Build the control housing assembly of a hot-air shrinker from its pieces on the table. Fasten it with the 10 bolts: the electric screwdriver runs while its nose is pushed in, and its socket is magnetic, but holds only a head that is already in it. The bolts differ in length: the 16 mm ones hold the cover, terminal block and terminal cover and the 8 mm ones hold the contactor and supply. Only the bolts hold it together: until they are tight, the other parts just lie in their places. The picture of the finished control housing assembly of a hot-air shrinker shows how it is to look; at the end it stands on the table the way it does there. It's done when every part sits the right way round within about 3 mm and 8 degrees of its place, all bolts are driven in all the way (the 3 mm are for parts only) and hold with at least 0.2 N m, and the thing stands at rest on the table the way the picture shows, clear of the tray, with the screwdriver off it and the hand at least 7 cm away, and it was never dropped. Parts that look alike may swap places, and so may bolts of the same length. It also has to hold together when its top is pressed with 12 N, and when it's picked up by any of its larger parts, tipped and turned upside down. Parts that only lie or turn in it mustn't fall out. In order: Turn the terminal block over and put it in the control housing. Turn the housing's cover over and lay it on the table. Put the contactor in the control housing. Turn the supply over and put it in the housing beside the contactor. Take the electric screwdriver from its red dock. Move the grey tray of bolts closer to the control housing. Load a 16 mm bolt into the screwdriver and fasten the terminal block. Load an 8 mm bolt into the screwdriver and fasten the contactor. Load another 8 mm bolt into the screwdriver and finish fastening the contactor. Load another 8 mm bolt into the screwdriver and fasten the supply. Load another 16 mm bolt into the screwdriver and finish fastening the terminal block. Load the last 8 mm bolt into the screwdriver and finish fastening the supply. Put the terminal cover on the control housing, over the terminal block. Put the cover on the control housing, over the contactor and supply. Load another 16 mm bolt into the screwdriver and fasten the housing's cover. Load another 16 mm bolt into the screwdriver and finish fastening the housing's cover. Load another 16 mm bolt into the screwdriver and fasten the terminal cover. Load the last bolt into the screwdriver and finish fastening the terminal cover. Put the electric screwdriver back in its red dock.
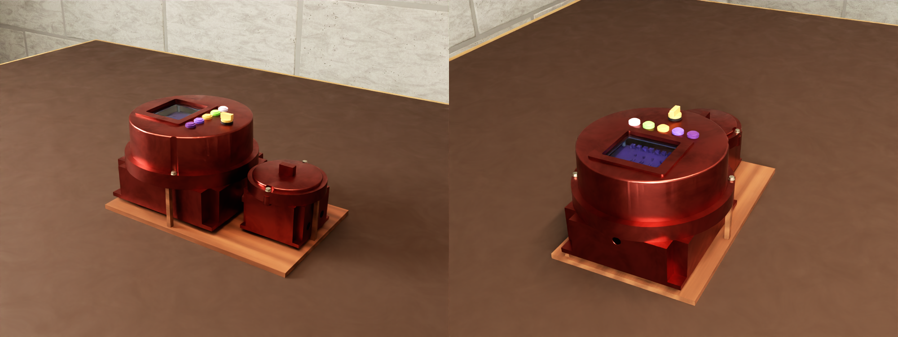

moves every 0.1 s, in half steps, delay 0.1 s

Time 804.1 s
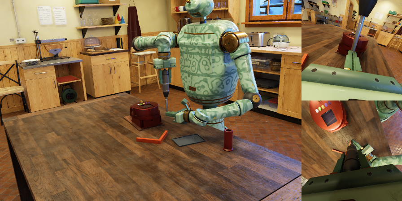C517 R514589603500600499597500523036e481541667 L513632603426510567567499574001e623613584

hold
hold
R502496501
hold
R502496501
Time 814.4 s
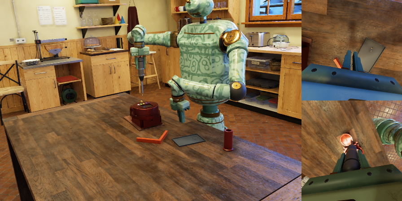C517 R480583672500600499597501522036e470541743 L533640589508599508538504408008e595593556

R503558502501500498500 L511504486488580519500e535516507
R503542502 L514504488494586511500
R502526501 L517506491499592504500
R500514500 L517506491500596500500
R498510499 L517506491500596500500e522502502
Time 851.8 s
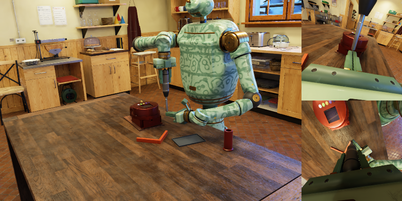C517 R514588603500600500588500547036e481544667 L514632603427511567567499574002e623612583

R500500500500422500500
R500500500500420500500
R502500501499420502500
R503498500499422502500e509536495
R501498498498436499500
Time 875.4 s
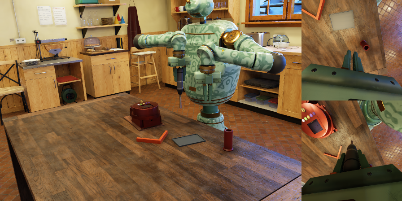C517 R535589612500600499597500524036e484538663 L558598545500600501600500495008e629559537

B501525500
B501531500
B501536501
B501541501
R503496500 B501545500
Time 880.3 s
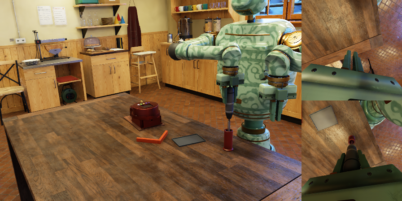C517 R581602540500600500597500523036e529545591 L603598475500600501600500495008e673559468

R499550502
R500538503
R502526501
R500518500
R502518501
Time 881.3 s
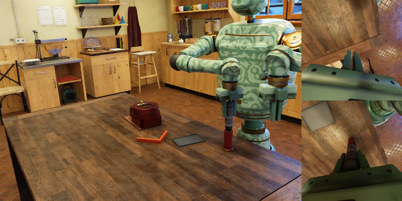C517 R581617540500600500597500523036e530559592 L603598475500600501600500495008e673559468

R502502501
hold
R500502500498500499516
hold
hold
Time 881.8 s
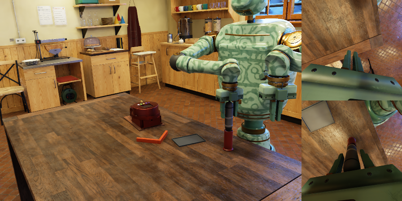C517 R581618540500600500597500523052e530560592 L603598475500600501600500495008e673559468

hold
R502498501
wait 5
R500498500
R500490500
R500476500
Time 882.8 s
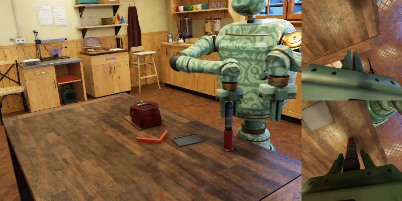C517 R581618540500600500597500523052e530559592 L603598475500600501600500495008e673559468

R500458503
R502444504
R500434503e497452495
R500430500
R501434498
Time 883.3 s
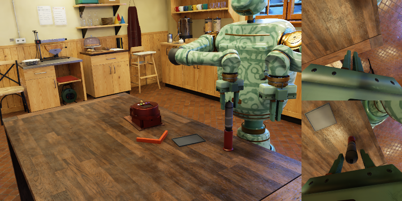C517 R581604540500600499597500523052e529548591 L603598475500600501600500495008e673559468

R501440498
R500456500
R500472503
R500486503
hold
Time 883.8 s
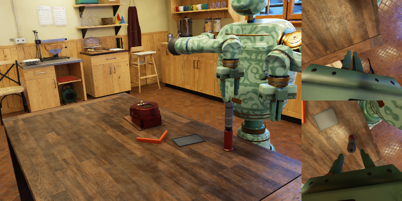C517 R581592540500600499597500523052e529539591 L603598475500600501600500495008e673559468

hold
hold
hold
hold
hold
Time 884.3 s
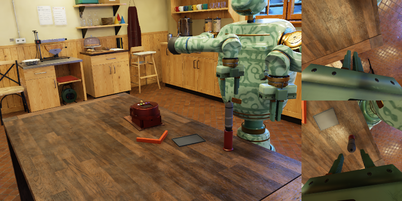C517 R581592540500600500597500523052e529539591 L603598475500600501600500495008e673559468

hold
hold
hold
hold
hold
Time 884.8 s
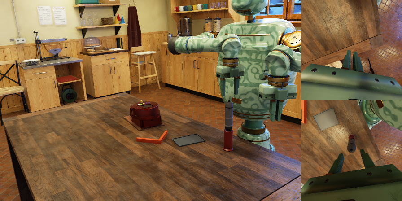C517 R581592540500600500597500523052e529539591 L603598475500600501600500495008e673559468

done
